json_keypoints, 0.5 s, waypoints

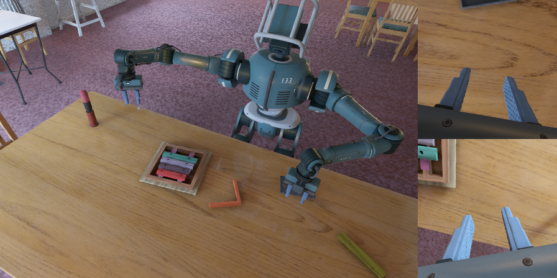R 400 -539 1021, -1 1 -100, 50 -86 -1, 39. L 463 239 872, 0 -1 -100, 11 99 -1, 46. Base. Camera 1168 185 1718, -67 -30 -67, -43 90 3
{"right": {"points": [401.0, -539.3, 1141.3, 385.2, -513.1, 1021.6, 414.9, -564.1, 1021.0]}, "left": {"points": [463.2, 240.4, 992.0, 466.5, 271.9, 871.6, 459.5, 206.2, 872.3]}, "base": [0.0, 0.0, 0.000]}

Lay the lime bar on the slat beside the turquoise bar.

{"right": {"points": [401.0, -539.3, 1141.2, 385.2, -513.2, 1021.4, 414.9, -564.2, 1020.9]}, "left": {"points": [487.2, 364.3, 983.4, 472.5, 394.0, 863.4, 501.5, 334.6, 863.4]}, "base": [0.1, -0.3, 0.000]}
